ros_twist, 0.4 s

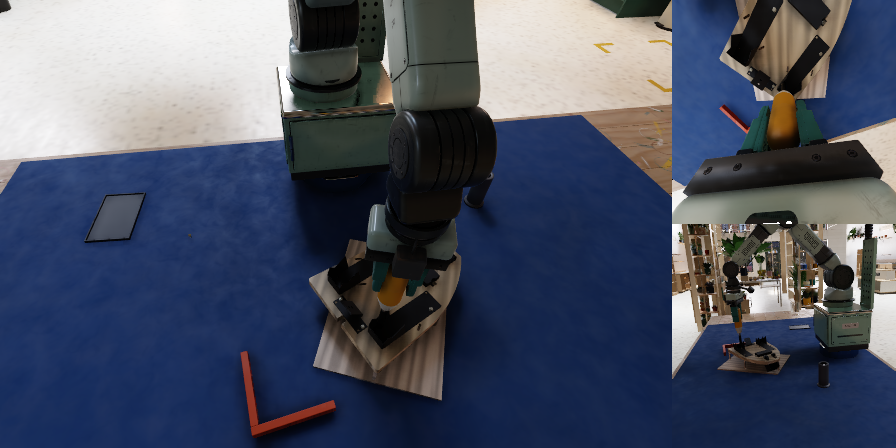R 497 -2 217, -2 -3 -100, 29 96 -4, 35. Camera 740 -129 633, -65 12 -75, 16 99 2

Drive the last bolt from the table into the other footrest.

twist: {linear: {x: 0.006, y: 0.003, z: 0.050}, angular: {x: 0.01, y: 0.00, z: 0.00}}
gripper: {position: 0.000}
